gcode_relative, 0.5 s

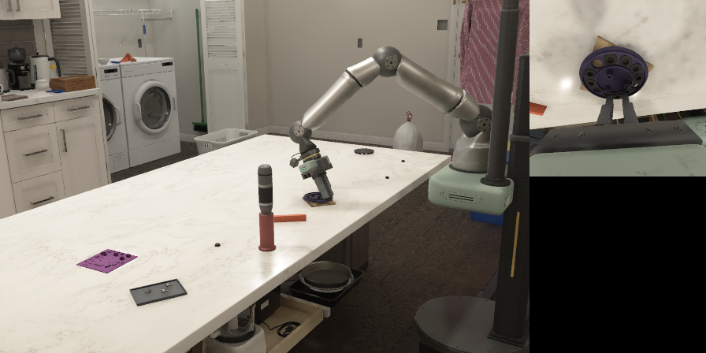R 393 404 32, -49 6 -87, -12 -99 0, 16. Base. Camera -461 1952 604, 56 -78 -28, -82 -57 -3

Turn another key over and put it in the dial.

G91 G1 X0.0 Y0.0 Z0.0 A0.0 B0.0 C0.0 S30.9
